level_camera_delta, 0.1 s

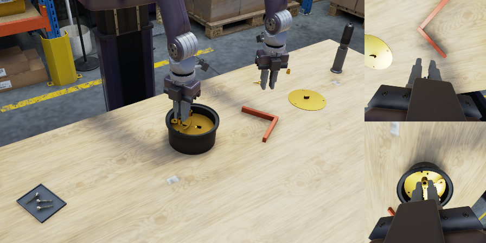R -1 630 836, -1 100 1, -83 -2 55, 14. L 292 642 1022, 1 100 0, -100 1 -10, 19. Base. Camera 1517, 0 62 79, 100 0 0

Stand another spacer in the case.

R504506497500500499486 L500500500500500500499 B500500500
